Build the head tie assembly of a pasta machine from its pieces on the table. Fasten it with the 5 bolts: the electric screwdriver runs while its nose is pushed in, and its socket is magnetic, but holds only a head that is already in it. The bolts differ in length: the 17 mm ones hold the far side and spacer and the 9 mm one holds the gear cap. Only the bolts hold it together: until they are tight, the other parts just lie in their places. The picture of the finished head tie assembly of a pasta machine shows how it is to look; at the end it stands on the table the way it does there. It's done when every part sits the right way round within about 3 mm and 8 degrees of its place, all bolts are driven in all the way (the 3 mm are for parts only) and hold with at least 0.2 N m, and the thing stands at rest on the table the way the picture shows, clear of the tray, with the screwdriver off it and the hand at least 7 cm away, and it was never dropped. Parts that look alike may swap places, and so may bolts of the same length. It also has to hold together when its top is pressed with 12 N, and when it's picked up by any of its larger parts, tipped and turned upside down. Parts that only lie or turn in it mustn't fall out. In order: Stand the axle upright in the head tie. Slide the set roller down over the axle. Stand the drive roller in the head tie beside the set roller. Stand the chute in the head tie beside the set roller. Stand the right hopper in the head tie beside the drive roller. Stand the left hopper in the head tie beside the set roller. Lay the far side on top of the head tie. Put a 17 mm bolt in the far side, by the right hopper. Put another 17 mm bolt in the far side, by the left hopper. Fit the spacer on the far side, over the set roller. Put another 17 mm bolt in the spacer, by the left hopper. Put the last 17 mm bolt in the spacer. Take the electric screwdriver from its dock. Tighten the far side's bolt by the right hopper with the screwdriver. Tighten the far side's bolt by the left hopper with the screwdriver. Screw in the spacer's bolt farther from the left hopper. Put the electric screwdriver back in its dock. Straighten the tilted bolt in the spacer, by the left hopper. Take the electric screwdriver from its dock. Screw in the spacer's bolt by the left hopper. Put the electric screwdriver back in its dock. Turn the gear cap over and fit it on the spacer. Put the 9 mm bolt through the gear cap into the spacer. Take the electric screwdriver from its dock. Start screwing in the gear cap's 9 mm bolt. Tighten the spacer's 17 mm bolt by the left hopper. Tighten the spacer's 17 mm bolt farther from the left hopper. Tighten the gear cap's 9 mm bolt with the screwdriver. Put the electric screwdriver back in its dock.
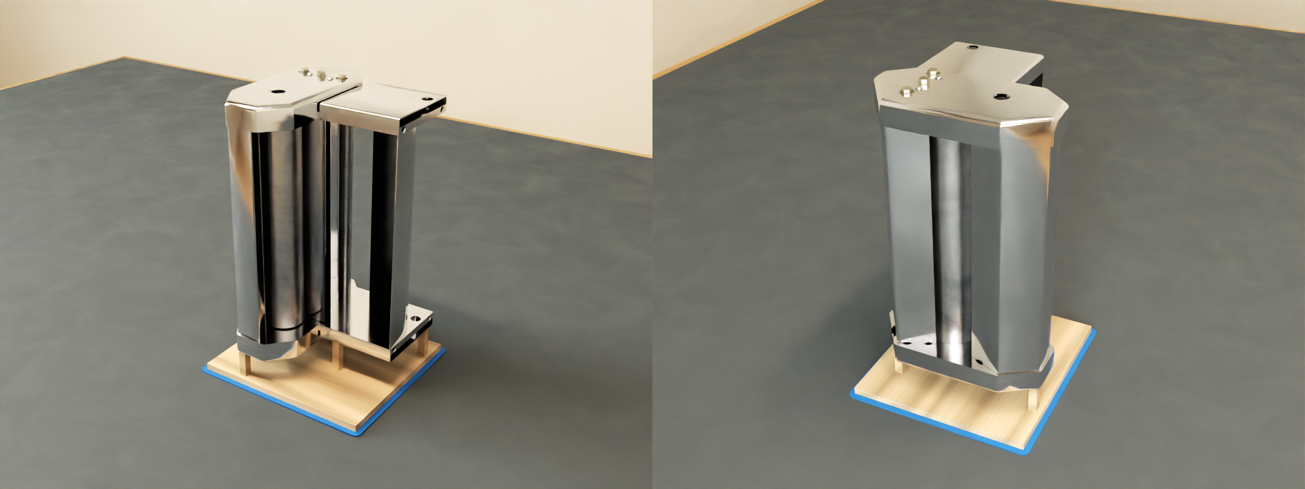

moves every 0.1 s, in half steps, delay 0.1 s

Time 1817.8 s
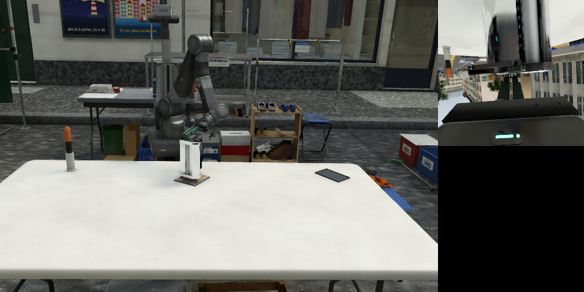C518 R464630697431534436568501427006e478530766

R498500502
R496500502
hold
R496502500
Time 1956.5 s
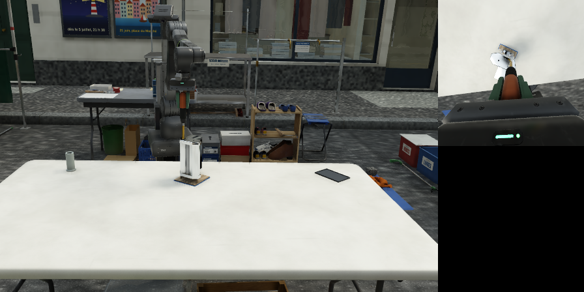C518 R463597695500600501400500503030e446515783

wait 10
R500502500
R500506500
R500508500
R500508502500500500500
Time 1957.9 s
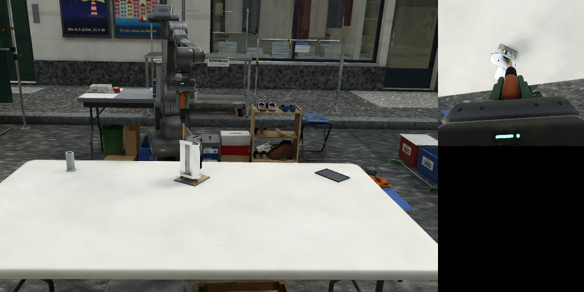C518 R463597695500600501400500503030e447515783

hold
R500506502
R500508502
hold
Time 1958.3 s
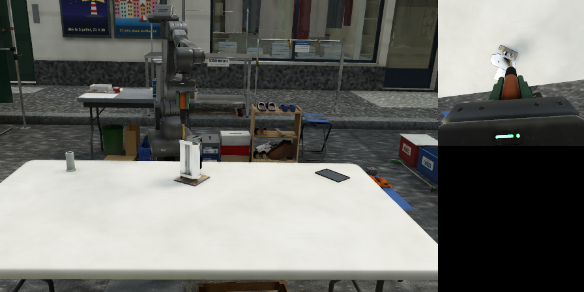C518 R463597695500600500400500503030e447515783

R502508502
R502510502
R498508504
hold
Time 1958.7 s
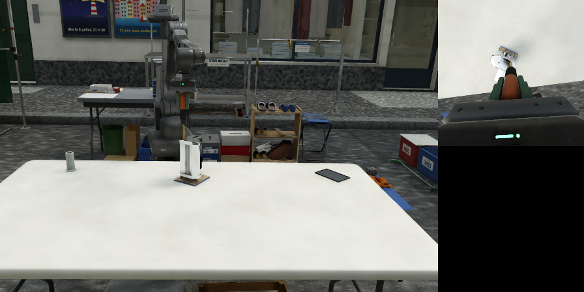C518 R462598694499600499400499503030e447515783

R502510504
R498508500
hold
R496510504
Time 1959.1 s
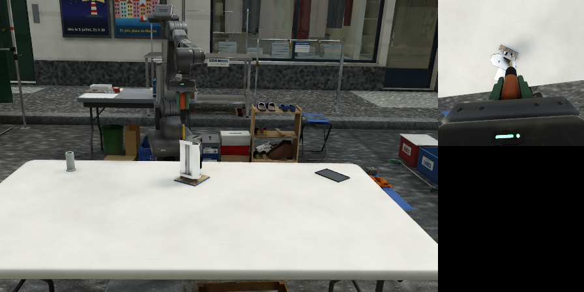C518 R462598695500600500400500503030e446515783

R502510502
hold
R500510496
R500508502
